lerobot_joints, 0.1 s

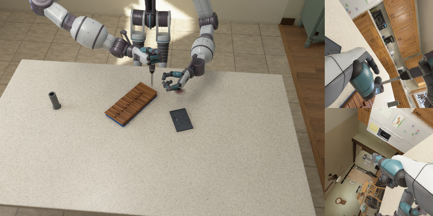R joints 89 40 -114 115 -88 -26 -107, 531 141 365, -31 95 5, 95 31 -5, 0, tips 85 117 98, 31 54 91, 7 51 85. L joints -1 23 -5 106 103 -34 18, 559 125 182, 16 -98 7, -98 -14 15, 1, tips 24 -43 133, 27 -74 135, 9 -54 92. Torso joints 559. Base. Camera 1721 210 1376, -63 -4 -77, -8 100 1
{"right_j1.pos": 89.0, "right_j2.pos": 39.7, "right_j3.pos": -114.4, "right_j4.pos": 114.5, "right_j5.pos": -88.4, "right_j6.pos": -26.4, "right_j7.pos": -107.0, "right_grip.pos": 0, "right_thumb_x.pos": 85.2, "right_thumb_y.pos": 116.9, "right_thumb_z.pos": 98.3, "right_index_x.pos": 31.5, "right_index_y.pos": 53.6, "right_index_z.pos": 90.6, "right_middle_x.pos": 6.9, "right_middle_y.pos": 51.1, "right_middle_z.pos": 85.5, "left_j1.pos": -1.0, "left_j2.pos": 22.7, "left_j3.pos": -5.0, "left_j4.pos": 106.4, "left_j5.pos": 102.8, "left_j6.pos": -34.2, "left_j7.pos": 18.1, "left_grip.pos": 1, "left_thumb_x.pos": 24.2, "left_thumb_y.pos": -43.0, "left_thumb_z.pos": 133.3, "left_index_x.pos": 26.7, "left_index_y.pos": -74.2, "left_index_z.pos": 135.5, "left_middle_x.pos": 8.9, "left_middle_y.pos": -54.1, "left_middle_z.pos": 92.5, "t1.pos": 559.3, "forward.pos": 0.0, "left.pos": 0.0, "turn_left.pos": 0.0}

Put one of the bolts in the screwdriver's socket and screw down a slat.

{"right_j1.pos": 91.9, "right_j2.pos": 37.5, "right_j3.pos": -120.9, "right_j4.pos": 109.5, "right_j5.pos": -108.2, "right_j6.pos": -30.6, "right_j7.pos": -87.2, "right_grip.pos": 0, "right_thumb_x.pos": 83.4, "right_thumb_y.pos": 118.2, "right_thumb_z.pos": 98.3, "right_index_x.pos": 32.1, "right_index_y.pos": 54.4, "right_index_z.pos": 87.5, "right_middle_x.pos": 7.1, "right_middle_y.pos": 51.6, "right_middle_z.pos": 82.0, "left_j1.pos": -1.0, "left_j2.pos": 22.6, "left_j3.pos": -5.0, "left_j4.pos": 106.4, "left_j5.pos": 102.9, "left_j6.pos": -34.2, "left_j7.pos": 18.0, "left_grip.pos": 1, "left_thumb_x.pos": 24.1, "left_thumb_y.pos": -43.1, "left_thumb_z.pos": 133.3, "left_index_x.pos": 26.7, "left_index_y.pos": -74.2, "left_index_z.pos": 135.4, "left_middle_x.pos": 8.9, "left_middle_y.pos": -54.2, "left_middle_z.pos": 92.6, "t1.pos": 559.3, "forward.pos": 0.1, "left.pos": -0.1, "turn_left.pos": 0.0}
